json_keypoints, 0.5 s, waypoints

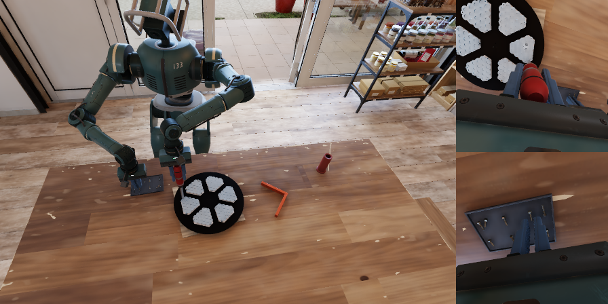R 490 -108 32, 0 0 -100, 26 -97 0, 9. L 558 110 207, 25 6 -97, 24 -97 0, 30. Base. Camera 1100 282 983, -66 1 -75, -2 100 4
{"right": {"points": [490.2, -108.0, 151.8, 486.3, -93.4, 31.9, 493.8, -121.6, 31.8]}, "left": {"points": [527.9, 102.7, 322.6, 564.1, 85.7, 206.7, 552.4, 134.0, 206.7]}, "base": [0.0, 0.0, 0.000]}

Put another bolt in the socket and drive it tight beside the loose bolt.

{"right": {"points": [488.3, -108.0, 140.2, 485.1, -93.1, 20.3, 491.4, -122.0, 20.2]}, "left": {"points": [528.4, 104.1, 317.3, 560.5, 101.3, 201.3, 555.8, 120.8, 201.3]}, "base": [0.0, -0.1, 0.000]}
